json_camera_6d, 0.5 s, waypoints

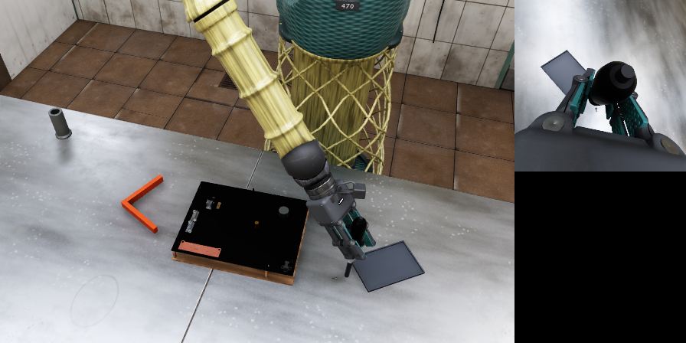R 212 156 1040, 52 80 30, -60 60 -53, 29. Base. Camera 1762, 0 -69 -73
{"arm": {"position": [0.212, 0.156, 1.040], "rotation": [0.604, -0.101, -0.791, -0.600, 0.595, -0.534], "gripper": 0.029}, "base": [0.000, 0.000, 0.000]}

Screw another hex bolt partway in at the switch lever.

{"arm": {"position": [0.211, 0.155, 1.040], "rotation": [0.666, -0.179, -0.724, -0.469, 0.654, -0.593], "gripper": 0.000}, "base": [0.000, 0.000, 0.000]}
